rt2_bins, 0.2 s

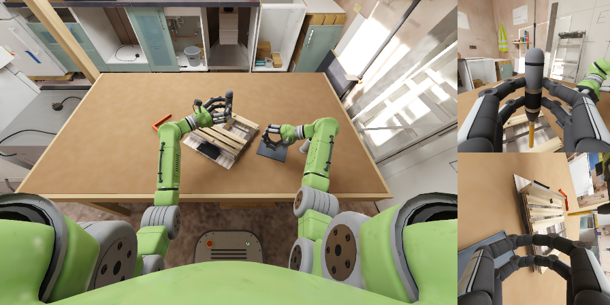R 557 -168 855, 22 79 -57, 48 42 77, 0, tips 18 -7 128, 18 5 128, -18 7 128, -18 -7 128. L 621 7 1001, 57 -82 1, -82 -57 0, 21, tips 18 19 145, 18 -18 145, -18 -19 146, -18 19 145. Base. Head 0 58. Camera 103 -1 1463, 53 0 -85, 0 -100 0

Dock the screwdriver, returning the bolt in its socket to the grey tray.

0 127 126 118 110 189 83 255 128 128 128 128 128 128 128 128 128 128 128 128 128 128 128 128 128 128 243 128 128 128 128 128 128 128 128 128 128 128 128 128 128 128 128 128
